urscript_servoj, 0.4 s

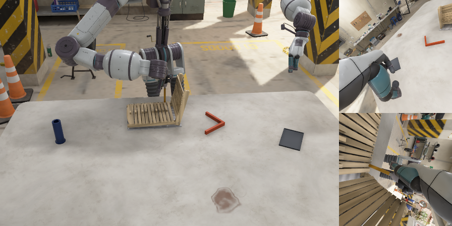R joints 32 56 -53 121 -71 84 7, 298 -92 150, -10 87 -48, -94 -24 -23, 0, tips 86 117 98, 31 56 100, 7 49 86. L joints 68 78 -74 104 97 -44 -27, 603 418 234, 0 0 -100, -71 70 0, 16, tips 24 -33 133, 26 -84 135, 9 -55 93. Torso joints 559. Base. Camera 1711 -815 966, -75 37 -54, 44 90 0
servoj([0.5514, 0.9688, -0.9241, 2.1094, -1.2385, 1.4744, 0.1192]) # right
rq_move(255) # right
set_thumb([0.086, 0.117, 0.098]) # right
set_index([0.031, 0.056, 0.100]) # right
set_middle([0.007, 0.049, 0.086]) # right
servoj([1.1908, 1.3573, -1.2841, 1.8117, 1.6847, -0.7649, -0.4711]) # left
rq_move(221) # left
set_thumb([0.024, -0.033, 0.133]) # left
set_index([0.026, -0.084, 0.135]) # left
set_middle([0.009, -0.055, 0.093]) # left
set_torso([0.559])
set_base([0.000, 0.000, 0.0000])

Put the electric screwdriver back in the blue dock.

servoj([0.5456, 0.9693, -0.9224, 2.1023, -1.2314, 1.4720, 0.1075]) # right
set_thumb([0.083, 0.118, 0.098]) # right
set_index([0.032, 0.055, 0.094]) # right
set_middle([0.007, 0.051, 0.081]) # right
servoj([1.1917, 1.3571, -1.2837, 1.8121, 1.6838, -0.7655, -0.4701]) # left
set_middle([0.009, -0.054, 0.093]) # left
set_base([0.000, 0.000, 0.0001])
